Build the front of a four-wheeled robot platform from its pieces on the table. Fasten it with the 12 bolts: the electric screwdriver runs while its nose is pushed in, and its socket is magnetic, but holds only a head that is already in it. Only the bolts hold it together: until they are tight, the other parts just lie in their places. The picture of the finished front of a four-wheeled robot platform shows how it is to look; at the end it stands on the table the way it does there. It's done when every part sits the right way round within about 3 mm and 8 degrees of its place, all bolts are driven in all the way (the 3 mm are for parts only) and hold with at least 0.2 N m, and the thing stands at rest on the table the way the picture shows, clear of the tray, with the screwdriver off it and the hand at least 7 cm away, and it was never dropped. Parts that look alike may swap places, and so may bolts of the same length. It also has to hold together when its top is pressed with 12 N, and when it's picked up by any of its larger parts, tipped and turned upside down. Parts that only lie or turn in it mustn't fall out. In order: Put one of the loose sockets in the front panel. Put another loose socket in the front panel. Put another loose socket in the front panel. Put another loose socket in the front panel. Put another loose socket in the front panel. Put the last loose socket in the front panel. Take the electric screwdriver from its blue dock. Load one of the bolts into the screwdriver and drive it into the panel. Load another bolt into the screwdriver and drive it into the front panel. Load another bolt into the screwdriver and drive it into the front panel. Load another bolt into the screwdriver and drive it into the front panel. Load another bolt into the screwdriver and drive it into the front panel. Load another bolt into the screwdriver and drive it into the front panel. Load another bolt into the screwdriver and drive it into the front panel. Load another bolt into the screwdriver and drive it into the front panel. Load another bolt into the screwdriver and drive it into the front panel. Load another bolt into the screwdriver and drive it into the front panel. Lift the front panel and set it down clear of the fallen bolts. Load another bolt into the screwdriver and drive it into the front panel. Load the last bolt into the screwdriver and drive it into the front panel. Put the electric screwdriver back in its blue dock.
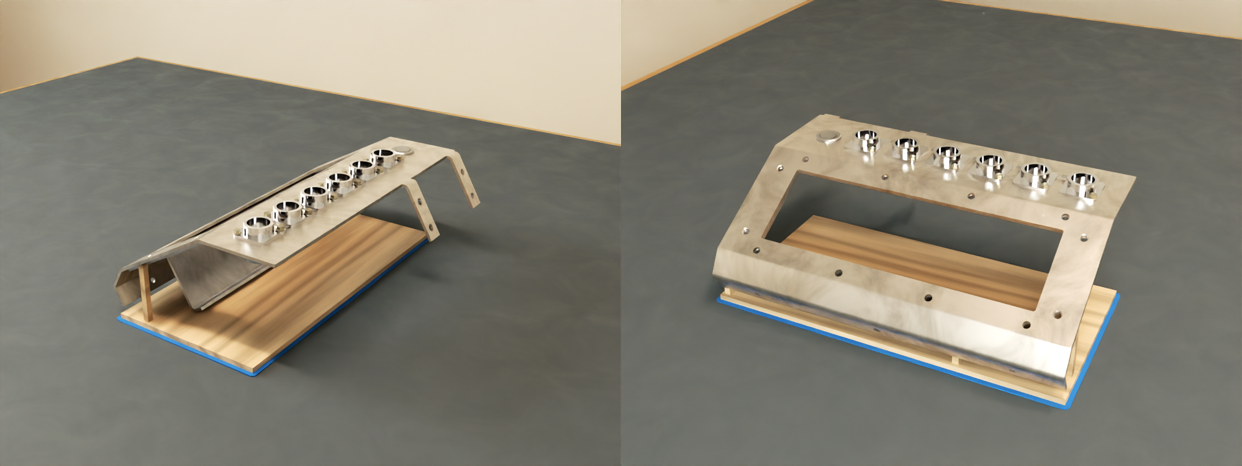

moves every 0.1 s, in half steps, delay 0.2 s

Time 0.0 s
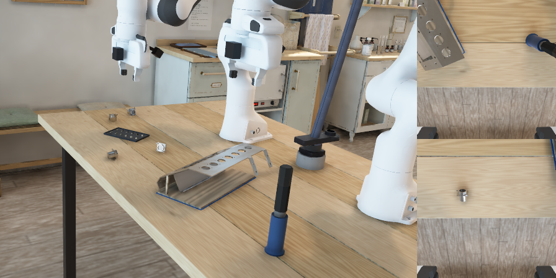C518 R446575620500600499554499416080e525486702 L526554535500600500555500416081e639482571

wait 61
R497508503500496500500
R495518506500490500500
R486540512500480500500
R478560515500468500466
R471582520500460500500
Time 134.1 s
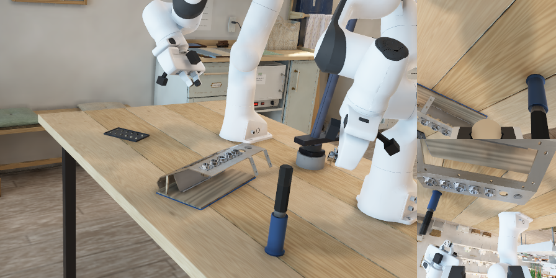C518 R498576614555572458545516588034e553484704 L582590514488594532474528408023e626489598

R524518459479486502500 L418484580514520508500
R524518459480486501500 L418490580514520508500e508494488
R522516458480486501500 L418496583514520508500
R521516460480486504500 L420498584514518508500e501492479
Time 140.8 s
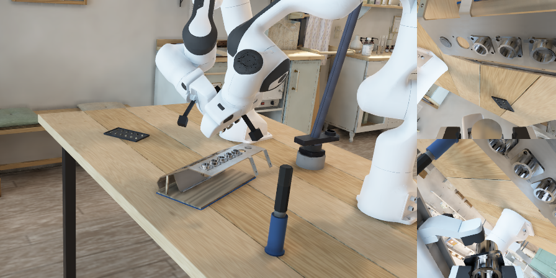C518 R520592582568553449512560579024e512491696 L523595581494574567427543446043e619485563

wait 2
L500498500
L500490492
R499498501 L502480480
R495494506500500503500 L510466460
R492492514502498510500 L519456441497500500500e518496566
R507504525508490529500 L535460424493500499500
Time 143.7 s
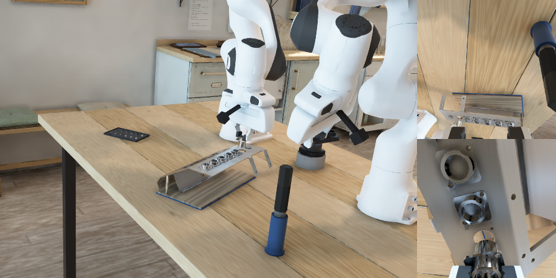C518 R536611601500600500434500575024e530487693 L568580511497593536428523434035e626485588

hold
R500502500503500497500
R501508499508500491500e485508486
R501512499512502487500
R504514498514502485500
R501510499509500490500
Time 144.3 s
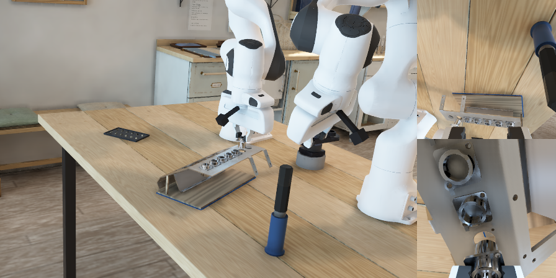C518 R536612600504600504434500575024e528488692 L568580511497593536428523434035e626485588

R500508497505500494500
hold
R499502499
R499500499
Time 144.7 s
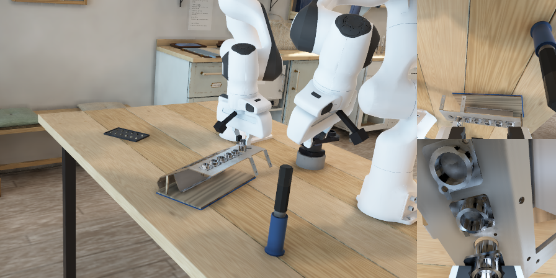C518 R536614600511599510434500575024e523491688 L568580511497593536428523434035e626485588

R497500497
R497500497
R497502497
R499502499497500503500
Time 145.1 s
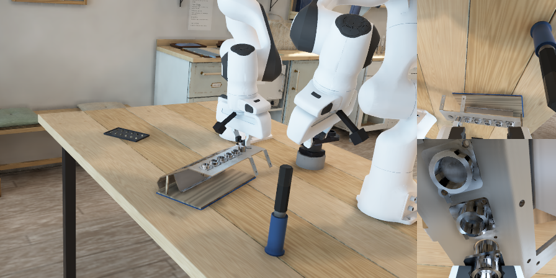C518 R536614600511599510434500575024e522491688 L568580511497593536428523434035e626485588

R501500501495500506500
R501500501492500509500
R503502503492500509500
R503502503492500509500
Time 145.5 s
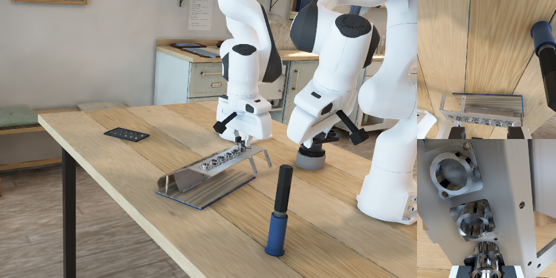C518 R536614600508599507434500575024e523491688 L568580511497593536428523434035e626485588

R503502503491500510500
R503502503495500509500
hold
R501500501500500500500
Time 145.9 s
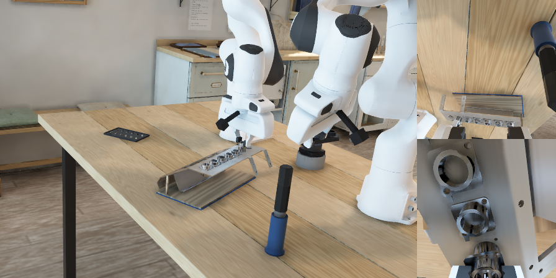C518 R536615600500600500434500575024e527489689 L568580511497593536428523434035e626485588

hold
hold
hold
R501506501
R501510501500498500500
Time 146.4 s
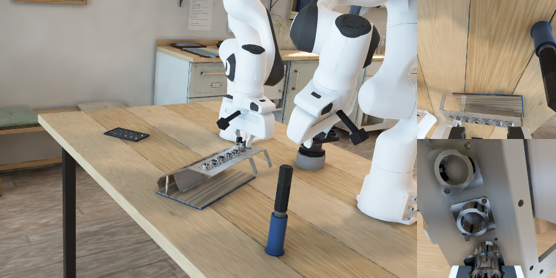C518 R536615600500600500434500576024e527489689 L568580511497593536428523434035e626485588

R501512501
R501512501
R501512501
R501510501
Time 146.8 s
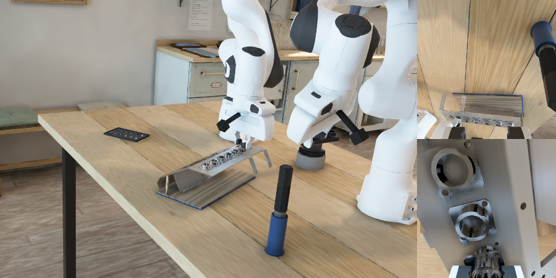C518 R536617600499600500434500575024e526490688 L568580511497593536428523434035e626485588

R501508501
R500506500
R501506501
R501506501
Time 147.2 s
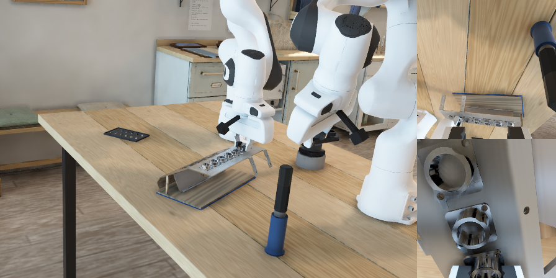C518 R536619600500600500434500575024e524491687 L568580511497593536428523434035e626485588

R501506501
R500500500
hold
hold
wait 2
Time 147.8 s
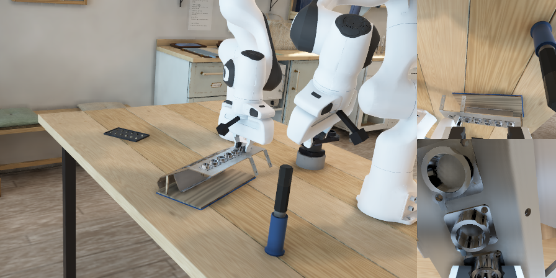C518 R536619600500600500434500575024e524491686 L568580511497593536428523434035e626485588

hold
R501500501500500500514
R501500501500500500508
hold
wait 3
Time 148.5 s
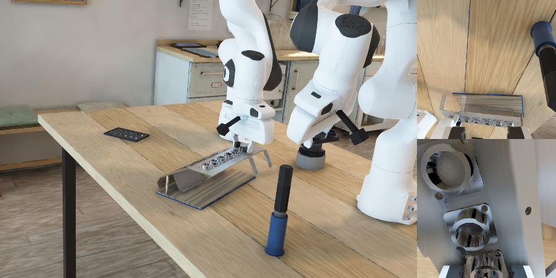C518 R537619600500600500434500575038e524491686 L568580511497593536428523434035e626485588

hold
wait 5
R500498500
R500492500
R500482500
